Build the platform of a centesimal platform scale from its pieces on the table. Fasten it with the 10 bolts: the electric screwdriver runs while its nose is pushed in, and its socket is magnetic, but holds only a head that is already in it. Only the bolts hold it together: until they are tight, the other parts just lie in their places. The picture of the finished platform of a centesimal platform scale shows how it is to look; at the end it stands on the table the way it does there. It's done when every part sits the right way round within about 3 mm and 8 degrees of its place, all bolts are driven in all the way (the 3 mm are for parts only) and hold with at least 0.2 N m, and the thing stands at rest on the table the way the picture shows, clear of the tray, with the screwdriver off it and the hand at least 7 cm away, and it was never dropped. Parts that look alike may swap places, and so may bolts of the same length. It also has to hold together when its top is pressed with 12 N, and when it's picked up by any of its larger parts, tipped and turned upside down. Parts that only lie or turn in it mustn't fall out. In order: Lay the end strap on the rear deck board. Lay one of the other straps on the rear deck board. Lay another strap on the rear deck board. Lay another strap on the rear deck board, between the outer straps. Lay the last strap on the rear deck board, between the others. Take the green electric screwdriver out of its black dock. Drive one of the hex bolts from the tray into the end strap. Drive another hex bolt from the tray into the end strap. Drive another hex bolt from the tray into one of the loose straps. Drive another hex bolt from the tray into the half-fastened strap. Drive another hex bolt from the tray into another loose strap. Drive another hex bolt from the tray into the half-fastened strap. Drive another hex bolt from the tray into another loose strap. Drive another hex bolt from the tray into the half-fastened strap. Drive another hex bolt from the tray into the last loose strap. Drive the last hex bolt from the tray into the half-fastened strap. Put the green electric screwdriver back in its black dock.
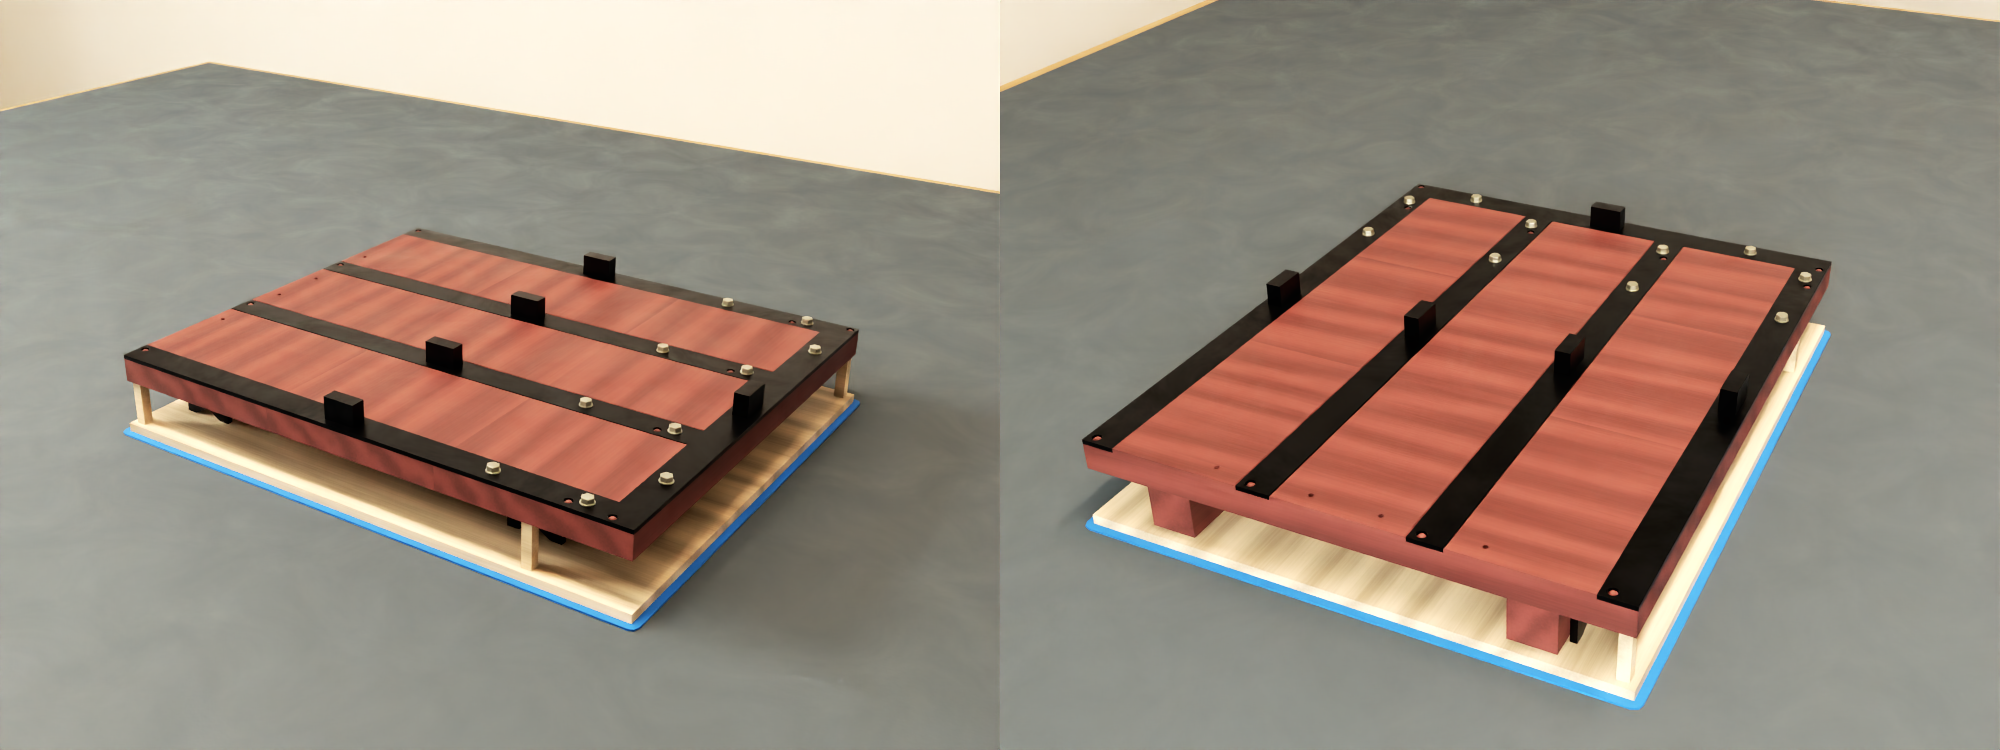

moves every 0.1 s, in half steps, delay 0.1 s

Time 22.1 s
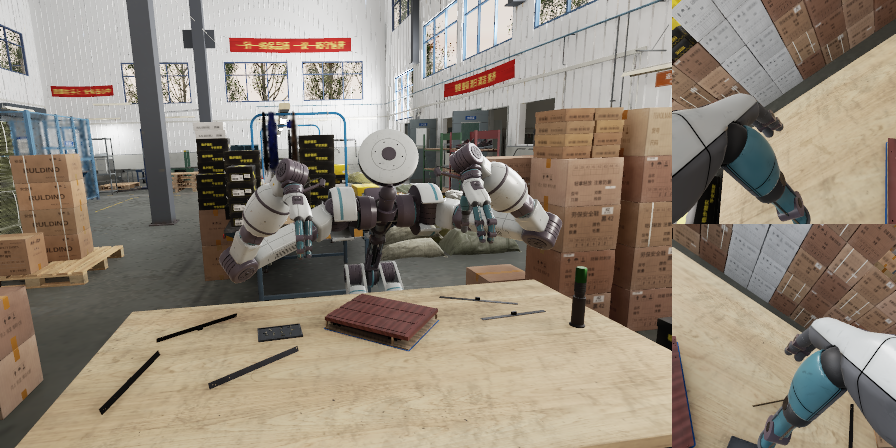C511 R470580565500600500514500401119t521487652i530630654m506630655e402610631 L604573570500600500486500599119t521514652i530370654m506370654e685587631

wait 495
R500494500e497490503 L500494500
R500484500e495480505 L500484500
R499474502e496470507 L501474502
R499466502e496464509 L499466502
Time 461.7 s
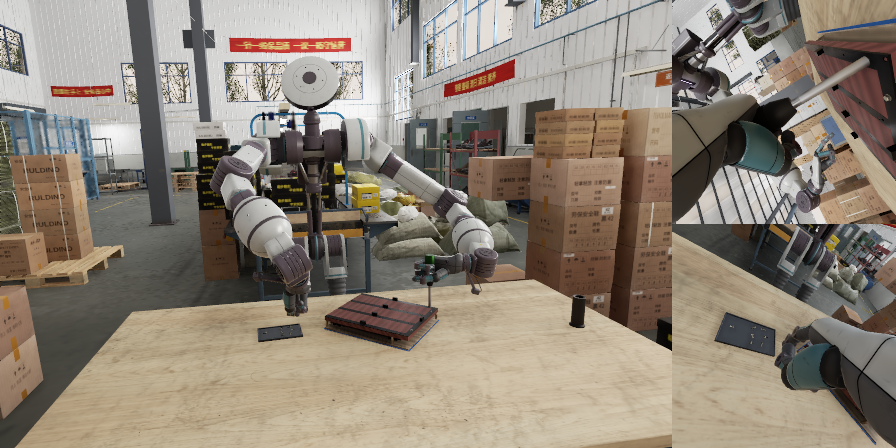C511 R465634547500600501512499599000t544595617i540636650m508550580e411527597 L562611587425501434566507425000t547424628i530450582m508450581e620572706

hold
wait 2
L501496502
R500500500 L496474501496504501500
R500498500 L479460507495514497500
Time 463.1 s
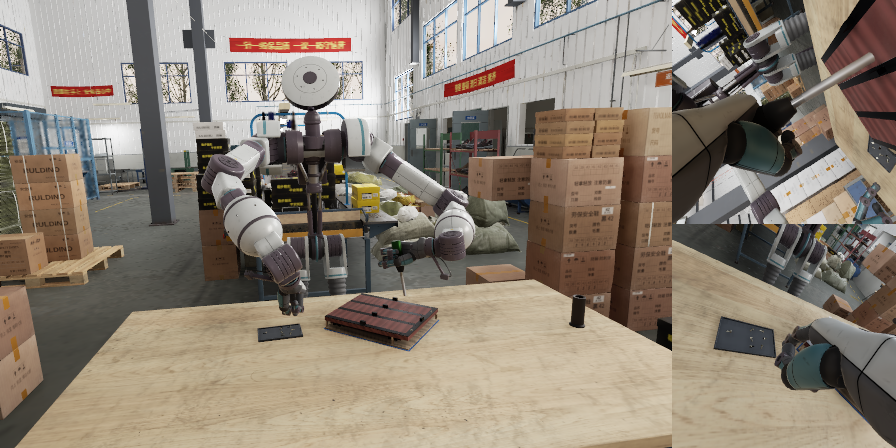C511 R460634548499600500526500597000t544595617i540636650m508550580e403525597 L527600599403509477522489403000t547424628i530450582m508450581e617570692

R461502516501530498500 L388506540488540487500
R458504519501534498500 L389508541486540487500e457512437
R456504522500536500500 L391508541484540488500
R453504527500538500500 L395510542483540490500
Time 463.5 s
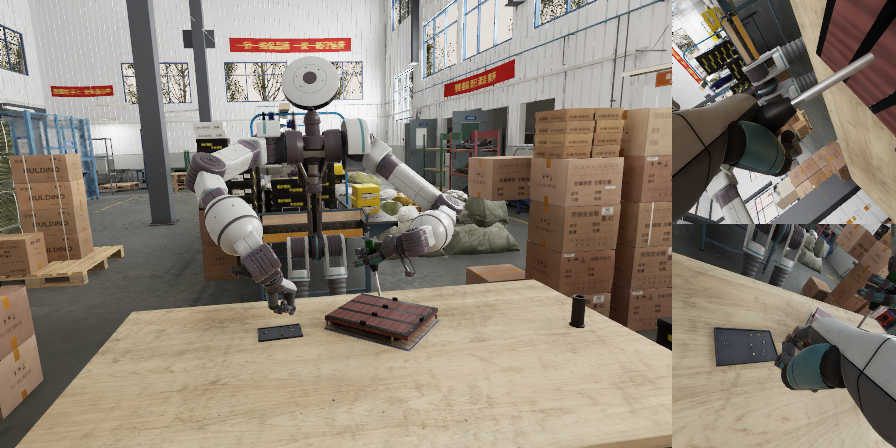C511 R451635552499600500548500588000t544595617i540636650m508550580e388523600 L504601608401516504492478403000t547424628i530450582m508450581e608574679

R452504529499538498500 L399512541481538490500
R449510534501540498500e414488535 L403518540481538492500
R451512535501540498500 L406522537480540493500e438504436
R451512535499542498500 L414526535480540493500e446484427
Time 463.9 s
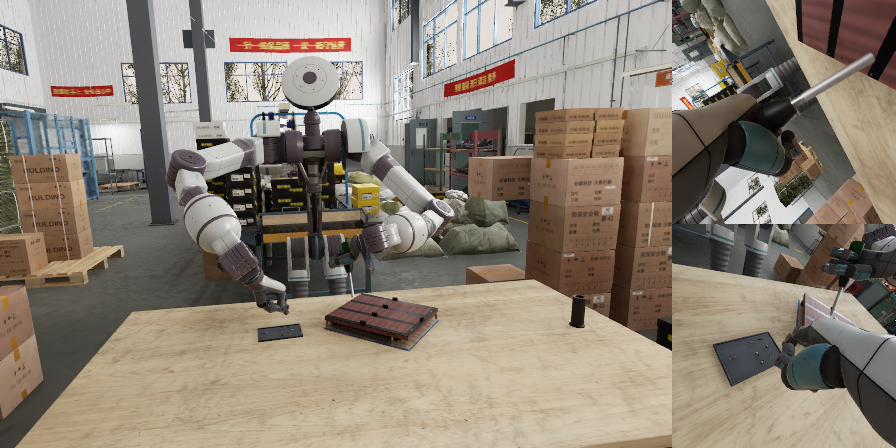C511 R441636558499600500571500571000t544595617i540636650m508550580e370521606 L483605618407522529465466413000t547424628i530450582m508450581e595578667

R452514537499542498500 L422528533478538495500e455464421
R453516541499544498500 L430534531477538498500e451468430
R453516543499544498500 L433538530475540498500m500492492e442478437
R454520547502544499500 L437544529475540500500e440476437
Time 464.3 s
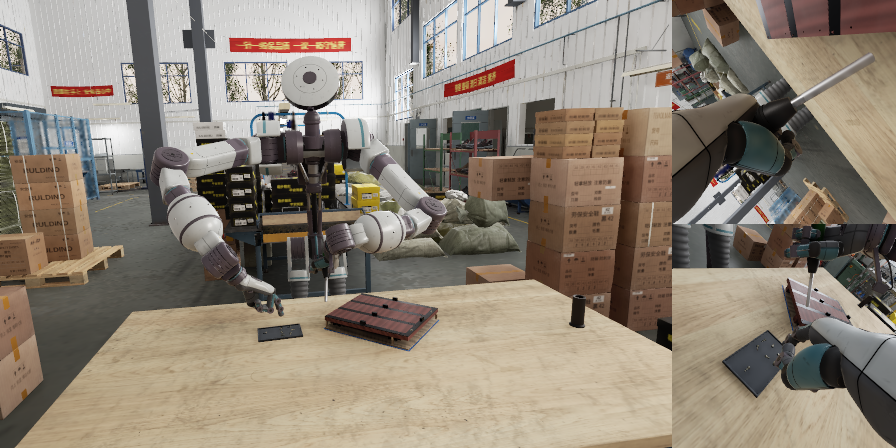C511 R432639566499600500589501545000t544595617i540636650m508550580e353518615 L467612626419529550442454433000t547424628i530450582m508450581e584573651

R457522548502546499500 L440544524474542503500
R459524550499546498500 L448552516472542505500e439476448
R460526554499546498500 L456562514471544508500e442472451
R464524551499542498500e441504561 L475570509471544510500
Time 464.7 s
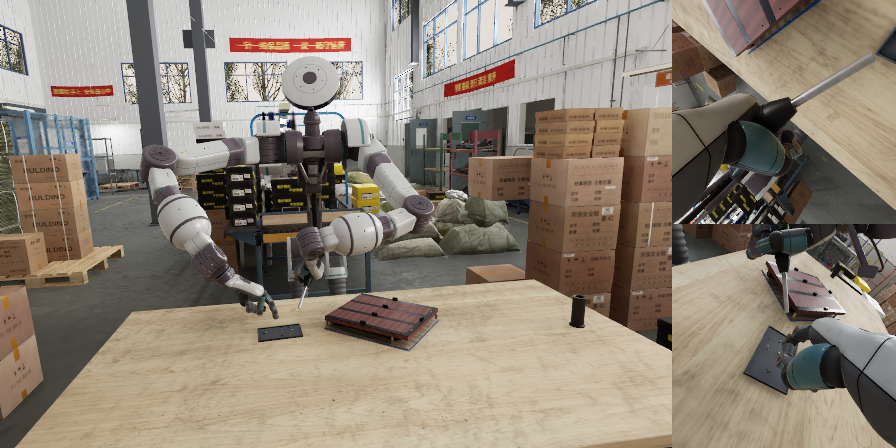C511 R423644576500600501599500513000t544595617i540636650m508550580e338516626 L456623631436537567428441463000t547424628i530450582m508450581e570570640

R470520545498536499500e449510557 L493576504473542509500
R479514532498526501500e464510543 L506570500477530508500
R492508517500514500500 L513556501485518506500
R499502504 L512538499490508503500
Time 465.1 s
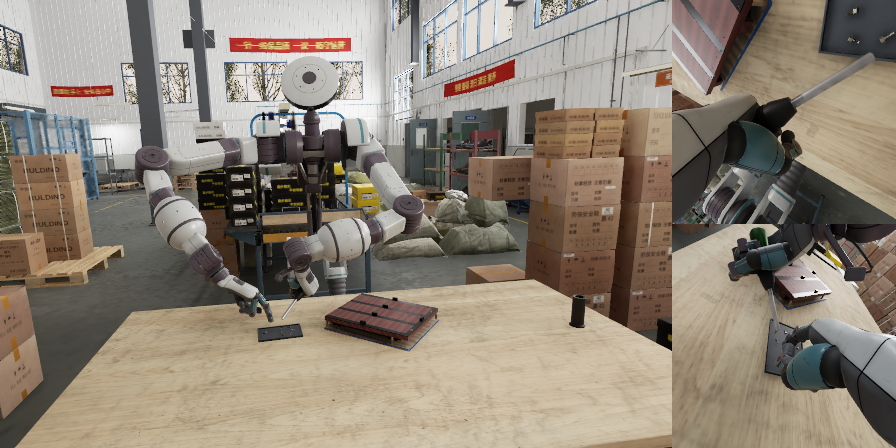C511 R417647584500600500599500489000t544595617i540636650m508550580e328517637 L455638632453543577427432493000t547424628i530450582m508450581e562569635

R503504503 L508524500
R501502502500500500500 L502512499
L500504500498500499500
Li500492490
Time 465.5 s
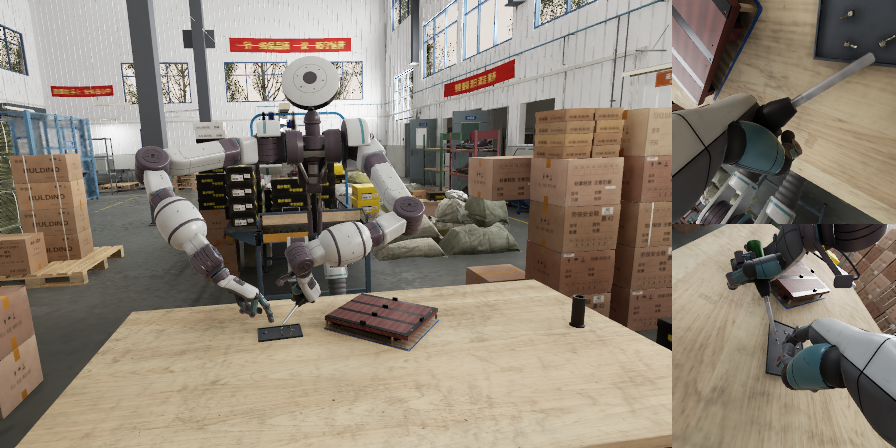C511 R417648584500600500599500488000t544595617i540636650m508550580e328517638 L456643632454545577427431496000t547424628i530450582m508450581e562570636

hold
L500498500496500501500
hold
hold
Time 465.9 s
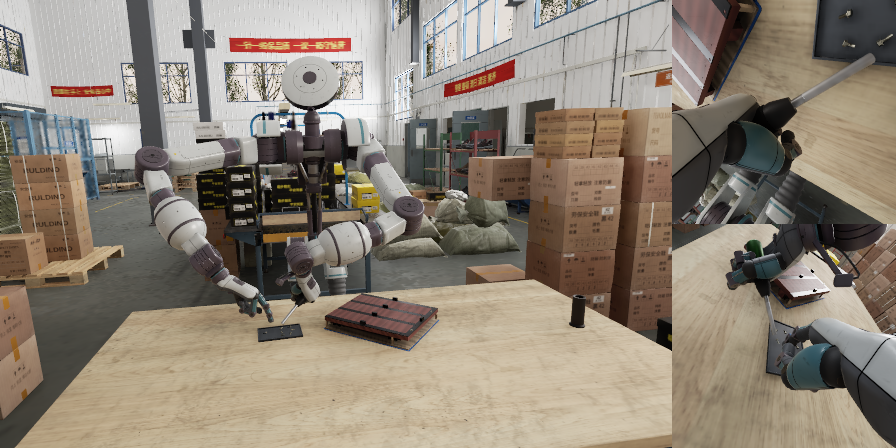C511 R417648584500600500599500488000t544595617i540636650m508550580e328517638 L456643632454545576428431497000t547424628i529450582m507450581e562570636

L500500500i501492490
hold
hold
Li502492490
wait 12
Lm501492493
Li501492491
hold
hold
Lm500492492
hold
hold
hold
hold
hold
Li500492490m499492492
hold
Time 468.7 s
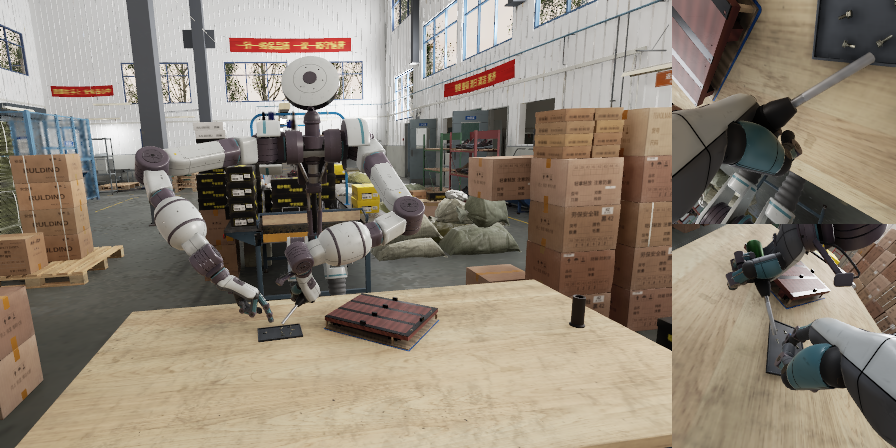C511 R417648584500600500599500488000t544595617i540636650m508550580e328517638 L456643632454545576428431497000t547424628i530450582m508450581e562570637

hold
Li501492490
hold
hold
hold
Lm501493492
hold
Li502492490
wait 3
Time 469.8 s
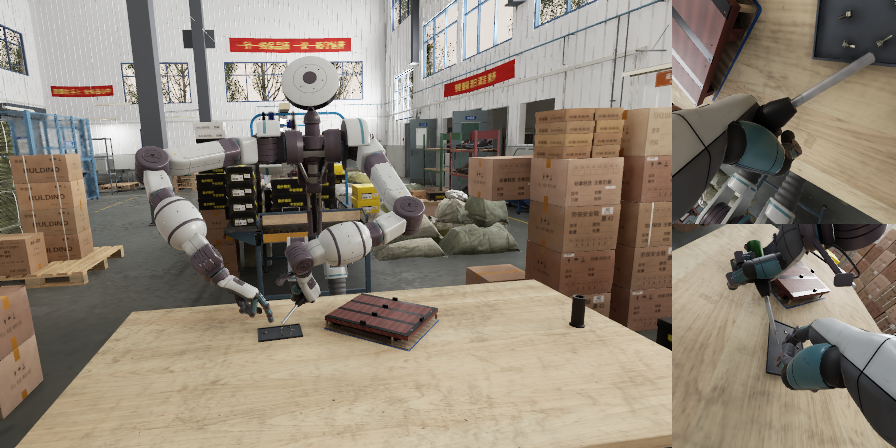C511 R417648584500600500599500488000t544595617i540636650m508550580e328517638 L456643632454545576428431497000t547424628i530450582m507450581e562570637

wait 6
Li501492490
hold
hold
hold
Lm499493492
hold
hold
hold
hold
R508502498 L499500498
R516504498 L499500496m500492492
R522510496 L500502492
R521516494 L501502489
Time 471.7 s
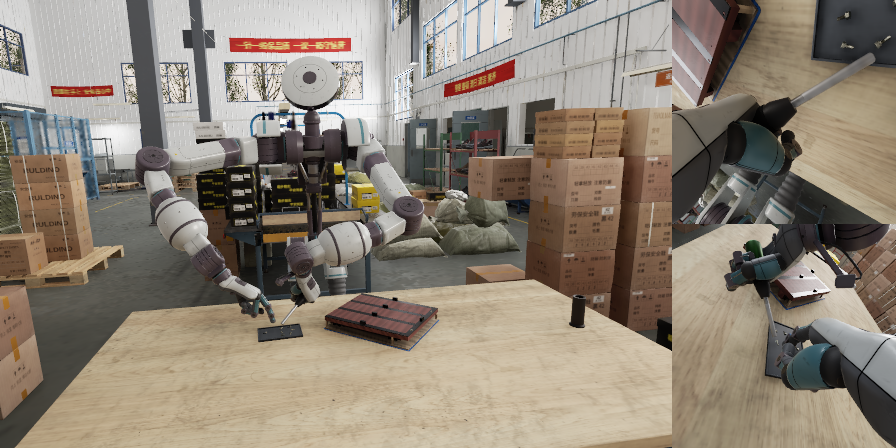C511 R419648584500600500599500488000t544595617i540636650m508550580e329517637 L456643632454545576428431497000t547424628i530450582m507450581e562570636

R518520497 L502504491m501492492
R514522498 L500504494
R508522500 L499504496
R504520501 L499504498
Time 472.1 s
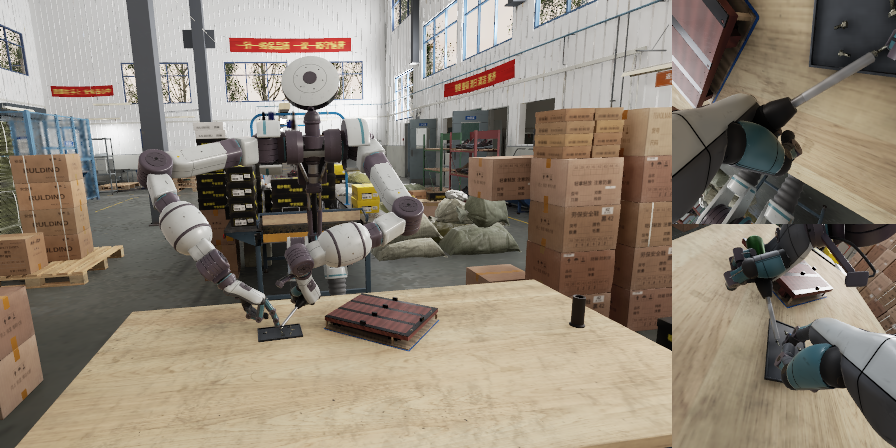C511 R423653583500600501599500488000t544595617i540636650m508550580e332520633 L456644630454545576428431497000t547424628i530450582m508450581e561570636

R502516499 L499506498
R500510500 L499506498
R500506500 L499504496
L499502496
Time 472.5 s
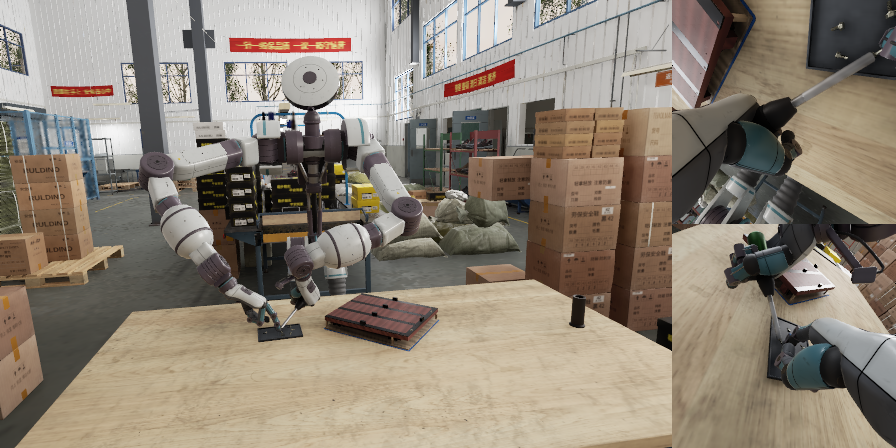C511 R423655583500600500599500488000t544595617i540636650m508550580e333523632 L456646630454545576428431497000t547424628i530450582m508450581e560571636

L497500495
L497498495m500492492
L497498495
R500502500
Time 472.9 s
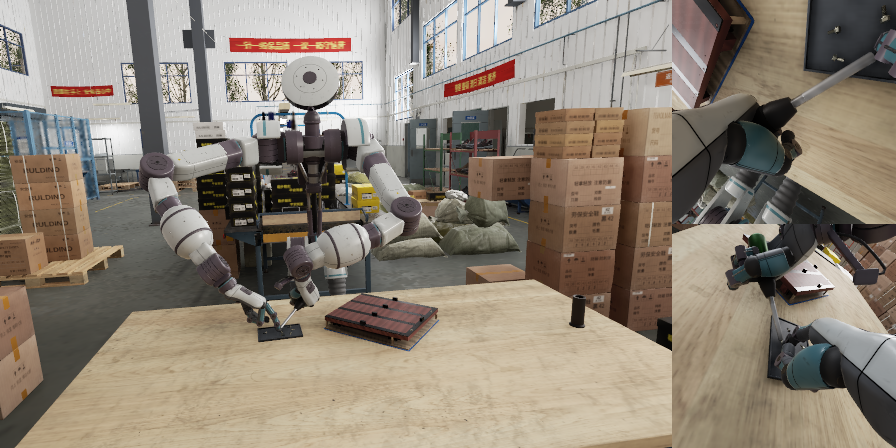C511 R423656583501600500599499488000t544595617i540636650m508550580e333523633 L455646629454546576428431498000t547424628i530450582m508450581e560571636

L499500496
Ri500499500 L499498496
R498498501
R498492499 L499496498i501492490
R493482498 L500492500
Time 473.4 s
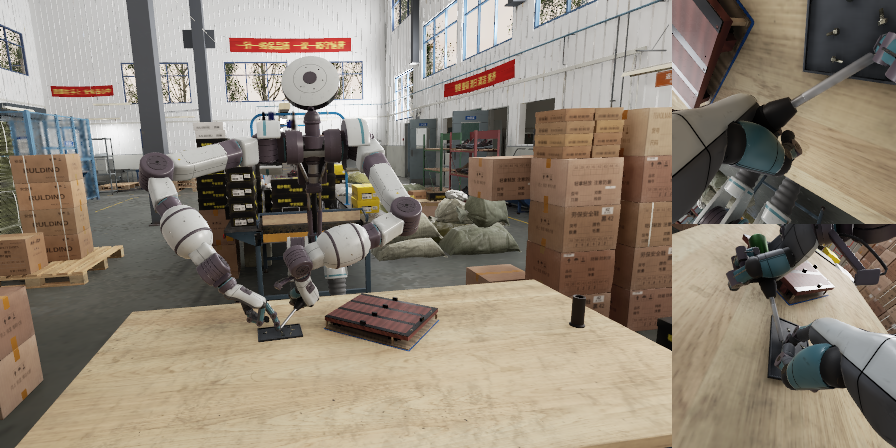C511 R423655583501600500599500488000t544595617i539636649m508550580e333523633 L455646628454546576428431498000t547424628i530450582m508450581e559571636

R489474499 L501488504
R482472503 L503486505
R479474506 L504486507m499492492
R479480507 L504486507
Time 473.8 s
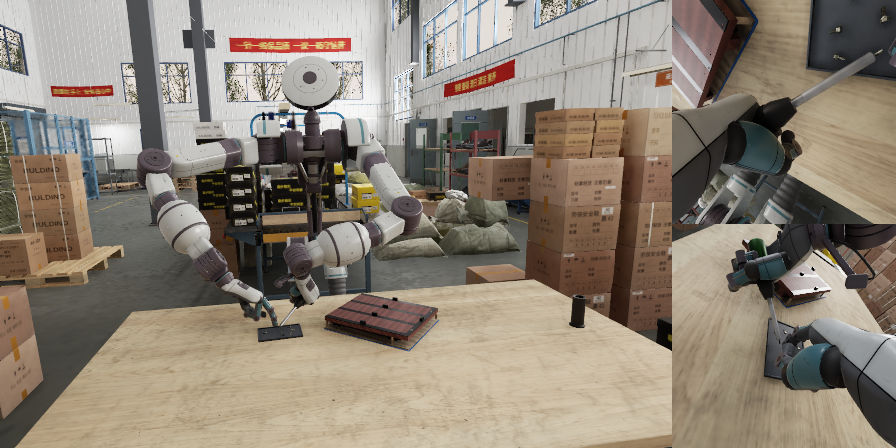C511 R420650583500600500599500488000t544595617i540636649m508550580e331519635 L456643629454546576428431498000t547424628i530450582m508450581e560570635

R485486504 L503490505
R488492503 L502494501
hold
hold
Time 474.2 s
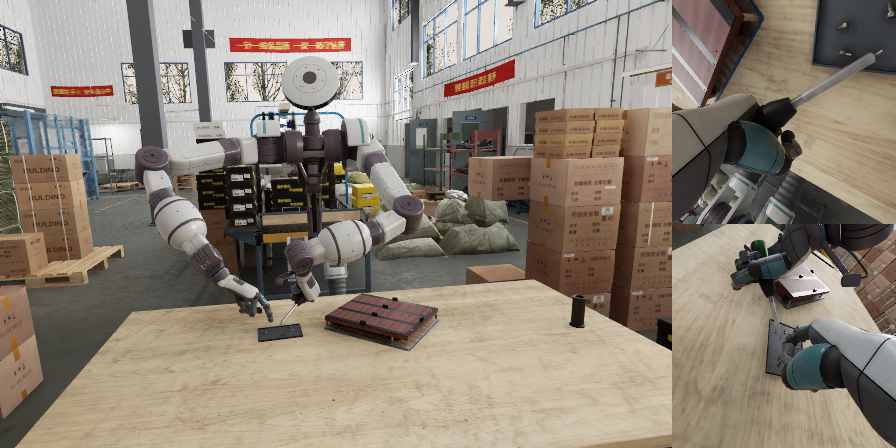C511 R417647584500600500599500488000t544595617i540636649m508550580e328517638 L456642630454545576428431497000t547424628i530450582m507450581e562569636

Lm501492493
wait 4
Lm500493492
hold
hold
Li501492491
hold
hold
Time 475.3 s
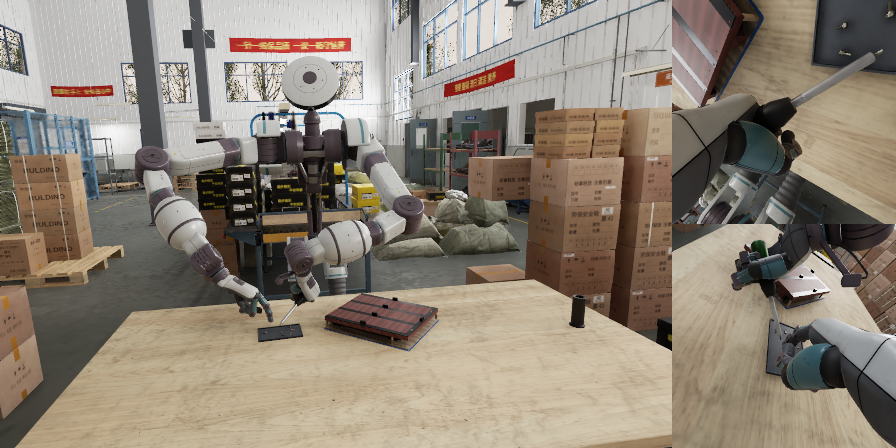C511 R417647584500600500599500488000t544595617i540636649m508550580e328517638 L456642630454545576428431497000t547424628i530450582m508450581e562569636

hold
hold
hold
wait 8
Li501492490
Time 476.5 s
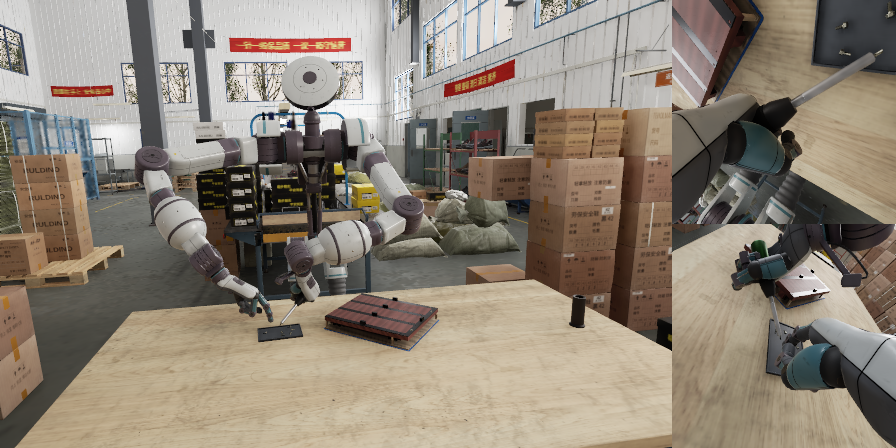C511 R417647584500600500599500488000t544595617i540636649m508550580e328517638 L456642630454545576428431497000t547424628i530450582m508450581e562569636

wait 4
L500490500
L498476501
L500456500500492500500
L504440501505482505500
